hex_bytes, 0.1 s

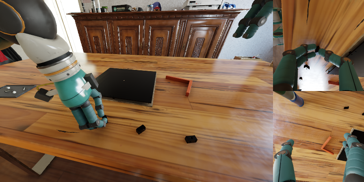R 305 4 248, 0 100 0, -100 0 -7, 126, tips 0 -75 146, 12 74 147, -12 74 147. L -103 215 195, 22 97 13, -13 -10 99, 5, tips 0 8 138, 12 -13 142, -12 -14 142. Base. Camera 1001, 0 54 84, 100 0 0

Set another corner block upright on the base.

8008008008008008000008008008008008008008008008008007FB80B800800800E038008F885F80073584980073A84A800800800
